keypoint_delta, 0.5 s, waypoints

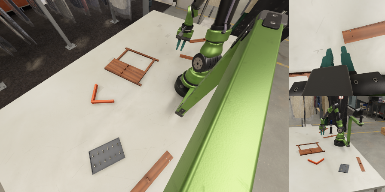R 262 458 656, -1 100 0, 91 1 -42, 22. Camera 528, 0 88 48, 100 0 0

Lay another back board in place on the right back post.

R654521449500499499502499503
